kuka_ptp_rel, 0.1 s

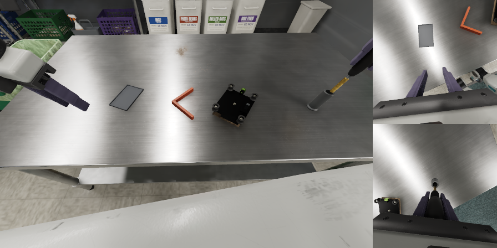R joints 109 66 -90 46 -97 108 28, 447 -636 224, -1 -1 -100, -75 -67 1, 34. L joints 98 62 -80 118 94 -91 -149, 445 247 199, 24 -10 -97, -42 -91 -1, 50. Torso joints 281. Camera 140 -12 478, 55 -9 -83, -17 -99 0

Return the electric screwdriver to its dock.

R: PTP_REL {A1 -1.28, A2 -0.15, A3 0.00, A4 -0.88, A5 0.32, A6 -1.29, A7 -0.60}
R: GRIP(24.5)
L: PTP_REL {A1 0.03, A2 -0.01, A3 0.01, A4 0.06, A5 0.01, A6 -0.03, A7 0.06}
